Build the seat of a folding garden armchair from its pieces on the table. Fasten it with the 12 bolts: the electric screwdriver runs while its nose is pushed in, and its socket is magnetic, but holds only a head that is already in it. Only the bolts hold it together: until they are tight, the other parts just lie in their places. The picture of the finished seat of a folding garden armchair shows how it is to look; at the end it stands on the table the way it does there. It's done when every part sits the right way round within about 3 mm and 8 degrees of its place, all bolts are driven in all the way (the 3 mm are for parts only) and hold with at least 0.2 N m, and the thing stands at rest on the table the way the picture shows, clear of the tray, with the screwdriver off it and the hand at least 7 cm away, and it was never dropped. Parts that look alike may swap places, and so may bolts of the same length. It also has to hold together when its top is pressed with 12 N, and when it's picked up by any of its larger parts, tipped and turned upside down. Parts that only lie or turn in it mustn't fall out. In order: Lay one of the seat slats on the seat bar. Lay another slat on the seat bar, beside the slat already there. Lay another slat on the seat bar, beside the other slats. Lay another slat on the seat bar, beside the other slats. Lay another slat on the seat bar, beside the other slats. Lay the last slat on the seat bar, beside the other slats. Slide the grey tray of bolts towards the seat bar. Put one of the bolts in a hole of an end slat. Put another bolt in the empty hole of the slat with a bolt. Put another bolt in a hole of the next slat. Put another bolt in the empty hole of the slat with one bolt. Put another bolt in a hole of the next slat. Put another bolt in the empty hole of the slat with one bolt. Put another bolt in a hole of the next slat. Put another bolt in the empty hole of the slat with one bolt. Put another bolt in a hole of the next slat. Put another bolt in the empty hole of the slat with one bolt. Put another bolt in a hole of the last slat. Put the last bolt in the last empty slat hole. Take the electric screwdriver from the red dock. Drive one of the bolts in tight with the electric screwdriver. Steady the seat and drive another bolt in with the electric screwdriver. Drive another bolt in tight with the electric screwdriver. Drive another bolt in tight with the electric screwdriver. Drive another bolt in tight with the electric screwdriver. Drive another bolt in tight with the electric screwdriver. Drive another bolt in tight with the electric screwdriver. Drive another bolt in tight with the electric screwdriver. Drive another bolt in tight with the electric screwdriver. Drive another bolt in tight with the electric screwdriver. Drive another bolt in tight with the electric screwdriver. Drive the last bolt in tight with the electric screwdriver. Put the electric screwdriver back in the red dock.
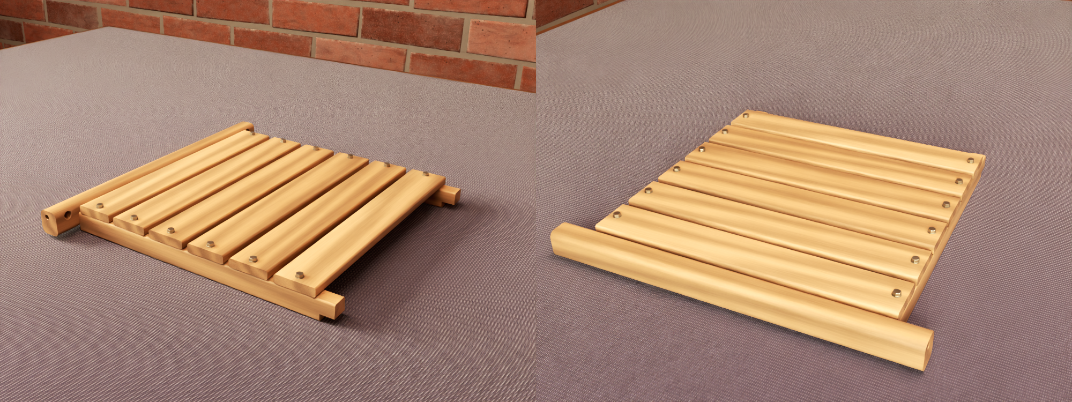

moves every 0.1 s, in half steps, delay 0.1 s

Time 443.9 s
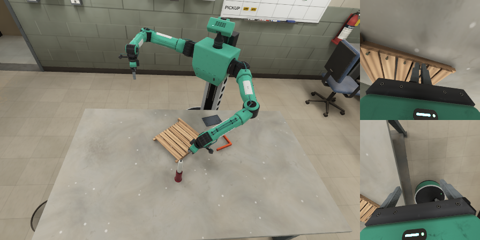C546 R426719584500600501484500599106e441674675 L537771440468592523440499420006e632698476

hold
L502498501
L502498501500500500514
L502498501500500500512
hold
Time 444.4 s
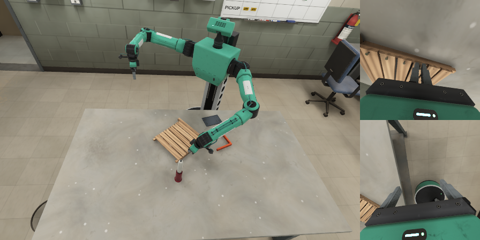C546 R426719584500600501484500599106e441674675 L537771440468592523439499420019e632698476

hold
hold
L502494501
L502490501
L502486501
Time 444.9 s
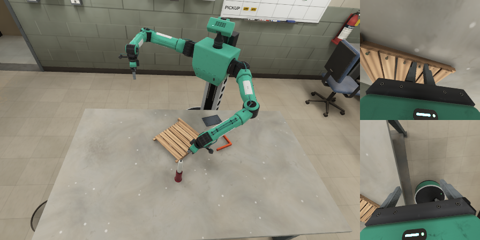C546 R426719584500600501484500599106e441674675 L537770440468592523440499420018e632698476

L502488501
L502492501
hold
hold
hold
Le490686537
